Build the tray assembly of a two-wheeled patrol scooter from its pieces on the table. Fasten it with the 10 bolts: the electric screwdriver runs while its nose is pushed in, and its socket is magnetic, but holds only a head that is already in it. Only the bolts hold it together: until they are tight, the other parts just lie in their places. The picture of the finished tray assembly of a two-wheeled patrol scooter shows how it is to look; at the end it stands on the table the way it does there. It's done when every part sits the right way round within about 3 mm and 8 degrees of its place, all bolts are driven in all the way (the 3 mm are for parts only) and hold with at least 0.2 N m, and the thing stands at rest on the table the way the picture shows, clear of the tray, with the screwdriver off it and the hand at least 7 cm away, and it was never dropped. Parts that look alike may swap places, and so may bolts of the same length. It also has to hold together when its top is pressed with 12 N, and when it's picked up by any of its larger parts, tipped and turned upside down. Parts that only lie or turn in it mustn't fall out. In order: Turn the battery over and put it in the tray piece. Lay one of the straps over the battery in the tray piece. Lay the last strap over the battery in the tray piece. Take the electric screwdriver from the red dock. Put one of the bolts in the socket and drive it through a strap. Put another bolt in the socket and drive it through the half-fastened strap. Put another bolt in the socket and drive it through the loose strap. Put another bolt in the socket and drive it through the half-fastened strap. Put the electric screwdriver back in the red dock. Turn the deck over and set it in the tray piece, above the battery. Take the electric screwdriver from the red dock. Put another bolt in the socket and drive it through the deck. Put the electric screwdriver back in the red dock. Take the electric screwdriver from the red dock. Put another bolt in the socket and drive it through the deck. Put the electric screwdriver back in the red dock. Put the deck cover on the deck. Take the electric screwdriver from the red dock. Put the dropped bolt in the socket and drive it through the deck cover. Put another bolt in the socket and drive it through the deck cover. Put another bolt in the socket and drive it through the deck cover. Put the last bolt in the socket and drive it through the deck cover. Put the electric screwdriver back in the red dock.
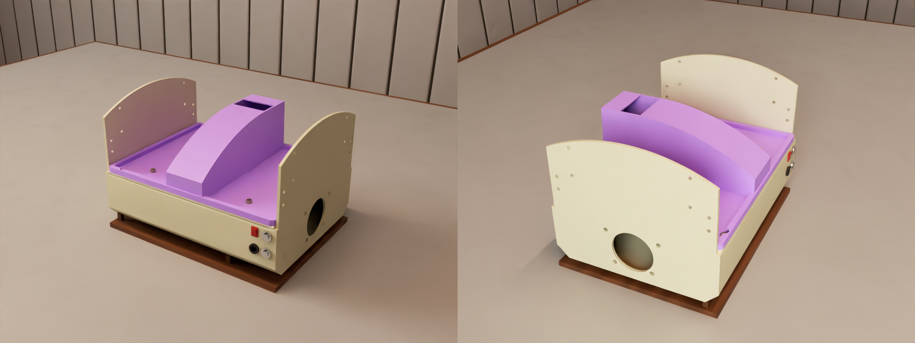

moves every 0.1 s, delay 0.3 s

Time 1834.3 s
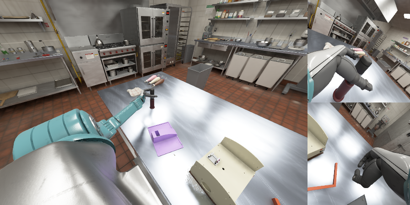C538 R628605249500600500578500562002t518534606i518560608m506544574e595587168 L495617431582524552553504415096t515510623i521399626m504396625e438600320 E551538

L491467496e473478504
L497468499
L499476500
L500487500
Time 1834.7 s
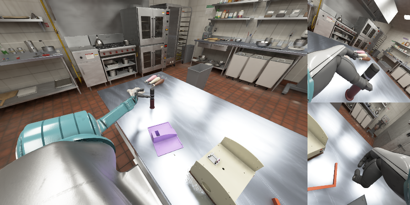C538 R628605249500600500578500562002t518534606i518560608m506544574e595587168 L483611424582524552553504415096t515510623i521399626m504396625e424596315 E551538

hold
hold
hold
hold
